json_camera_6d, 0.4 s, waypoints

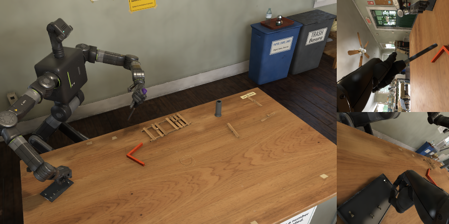R -555 372 1583, 4 80 60, 27 -58 77, 0, tips 17 40 106, 19 52 108, 7 45 63, -10 43 56, -22 42 51. L -132 -36 1701, 58 79 -18, 52 -20 83, 0, tips 64 -96 79, 21 -31 76, 5 -27 64, -11 -26 61, -29 -45 74. Base. Camera 2001, -5 -80 -59
{"right": {"position": [-0.555, 0.372, 1.583], "rotation": [-0.962, -0.129, 0.239, 0.269, -0.584, 0.766], "gripper": 0.000, "thumb": [0.017, 0.040, 0.106], "index": [0.019, 0.052, 0.108], "middle": [0.007, 0.045, 0.063], "ring": [-0.010, 0.043, 0.056], "little": [-0.022, 0.042, 0.051]}, "left": {"position": [-0.132, -0.036, 1.701], "rotation": [-0.624, 0.575, 0.529, 0.520, -0.199, 0.831], "gripper": 0.000, "thumb": [0.064, -0.096, 0.079], "index": [0.021, -0.031, 0.076], "middle": [0.005, -0.027, 0.064], "ring": [-0.011, -0.026, 0.061], "little": [-0.029, -0.045, 0.074]}, "base": [0.000, 0.000, 0.000]}

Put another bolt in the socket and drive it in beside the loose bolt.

{"right": {"position": [-0.463, 0.271, 1.644], "rotation": [-0.952, 0.184, 0.245, 0.063, -0.665, 0.744], "gripper": 0.000, "thumb": [0.021, 0.056, 0.096], "index": [0.023, 0.036, 0.096], "middle": [0.007, 0.045, 0.063], "ring": [-0.011, 0.042, 0.056], "little": [-0.021, 0.041, 0.051]}, "left": {"position": [-0.132, -0.037, 1.701], "rotation": [-0.626, 0.573, 0.529, 0.519, -0.200, 0.831], "gripper": 0.000, "thumb": [0.064, -0.096, 0.080], "index": [0.021, -0.031, 0.073], "middle": [0.005, -0.029, 0.062], "ring": [-0.011, -0.028, 0.060], "little": [-0.029, -0.045, 0.074]}, "base": [0.000, 0.000, 0.000]}
